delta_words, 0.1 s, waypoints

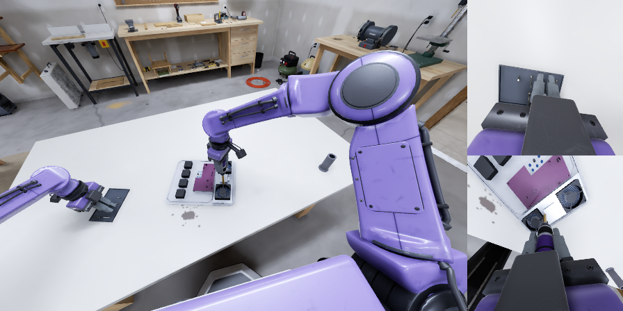R -46 493 374, 0 100 0, 44 0 90, 32. L -502 612 254, 27 96 -1, -6 0 -100, 9. Base. Camera 653, 0 75 66, 100 0 0

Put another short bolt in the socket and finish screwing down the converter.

R down 3 tipaway 0 close 32 L left 1 up 1 tipaway 0 open 1 B500500499
